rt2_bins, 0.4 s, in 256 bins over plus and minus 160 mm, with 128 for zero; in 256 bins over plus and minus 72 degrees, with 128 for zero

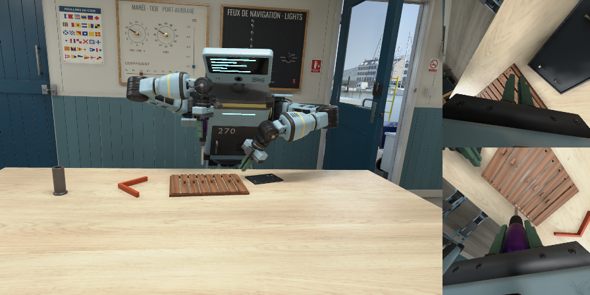R 404 -194 961, 0 0 -100, 87 -50 0, 34. L 419 -8 814, -27 -42 -87, 72 51 -47, 8. Base. Camera 1620 -242 1194, -97 11 -23, 10 99 4

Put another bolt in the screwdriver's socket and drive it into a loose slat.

0 128 128 128 128 128 128 255 124 159 128 126 107 71 234 128 128 128
